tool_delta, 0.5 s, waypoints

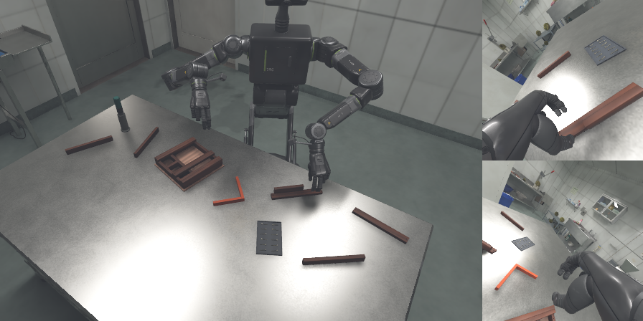R -136 785 1062, 5 95 -31, 14 -32 -94, 32, tips 15 23 124, 24 70 125, 6 70 125, -10 40 66, -22 39 59. L 306 996 935, 0 100 0, -15 0 99, 44, tips 15 -18 125, 24 -76 125, 7 -77 125, -10 -40 66, -21 -39 60. Base. Camera 1059, 0 68 73, 100 -1 0

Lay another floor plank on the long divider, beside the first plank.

R500500500500500500499t499501500m500500500r500500500l500500500 L498499548500500500501t500500500r500499499l500500500 B500500500
